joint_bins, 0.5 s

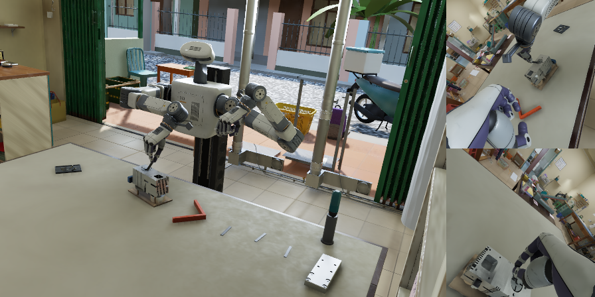R joints 96 -9 -90 74 54 -98 91, 579 135 174, 6 -10 -99, 97 -22 8, 0, tips 16 40 124, 17 53 125, 7 45 63, -10 43 56, -22 42 51. L joints 25 74 18 119 99 -97 -1, 399 372 281, 0 0 -100, -82 58 0, 11, tips 17 -29 106, 17 -65 108, 6 -44 74, -10 -40 66, -22 -38 59. Torso joints 581. Base. Camera 1747 1083 778, -83 -45 -34, -50 86 9

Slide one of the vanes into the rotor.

127 128 127 130 127 128 130 0 128 128 128 128 128 128 128 128 128 128 128 128 128 128 128 128 128 128 128 128 128 128 30 128 128 128 128 128 128 128 128 128 128 128 128 128 128 128 128 128 128 128
